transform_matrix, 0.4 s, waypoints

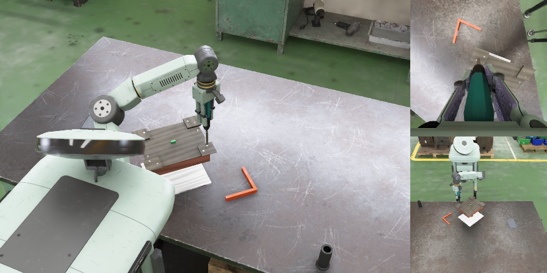R 692 -61 343, -1 1 -100, -90 44 1, 27. Base. Camera -470 -560 1448, 67 29 -69, 39 -92 -1
matrix: -0.444 -0.896 -0.007 0.692 -0.896 0.444 0.006 -0.061 -0.003 0.009 -1.000 0.343; gripper: 0.027
base: 0.000 0.000 0.000

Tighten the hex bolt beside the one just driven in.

matrix: 0.413 -0.911 -0.014 0.684 -0.911 -0.413 0.007 -0.063 -0.012 0.010 -1.000 0.344; gripper: 0.000
